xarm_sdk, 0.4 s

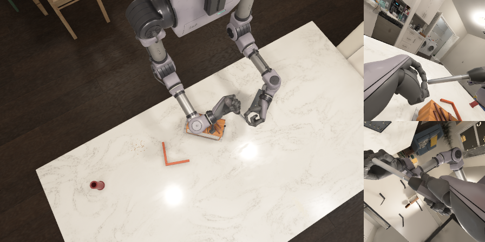R 395 20 361, 60 70 38, -73 68 -11, 0, tips 63 97 79, 21 37 79, 5 30 64, -10 30 63, -28 42 73. L 429 44 202, -12 -94 -32, -99 13 -1, 0, tips 16 -40 108, 21 -52 109, 5 -44 68, -12 -41 60, -27 -39 55. Base. Camera 572 -395 1358, -25 14 -96, 51 86 0
right.set_servo_cartesian([394.9, 19.7, 361.2, -15.6, 66.8, 32.7])
right.set_gripper_position(0)
right.move_thumb(62.9, 97.1, 78.6)
right.move_index(20.7, 36.7, 79.4)
right.move_middle(5.0, 30.3, 64.4)
right.move_ring(-10.4, 30.0, 63.3)
right.move_little(-27.8, 42.2, 72.7)
left.set_servo_cartesian([428.6, 43.9, 202.1, -177.6, -71.5, -99.6])
left.set_gripper_position(0)
left.move_thumb(16.4, -40.4, 107.6)
left.move_index(21.3, -52.2, 108.5)
left.move_middle(5.0, -43.8, 67.9)
left.move_ring(-11.6, -41.4, 60.2)
left.move_little(-27.4, -38.8, 54.9)
base.move(0.0, 0.0, 0.0)

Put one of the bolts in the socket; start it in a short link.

right.set_servo_cartesian([395.1, 19.6, 361.5, -16.0, 67.2, 32.3])
right.move_thumb(64.9, 95.2, 80.2)
right.move_index(20.8, 36.2, 75.6)
right.move_middle(5.0, 31.4, 60.2)
right.move_ring(-10.5, 31.3, 60.2)
right.move_little(-28.0, 42.2, 71.3)
left.set_servo_cartesian([429.2, 44.0, 200.7, -177.6, -71.5, -99.6])
left.move_thumb(16.5, -42.3, 107.6)
left.move_index(21.4, -49.7, 107.0)
left.move_middle(5.0, -43.9, 66.4)
left.move_ring(-11.5, -41.4, 58.7)
left.move_little(-27.4, -38.8, 53.4)
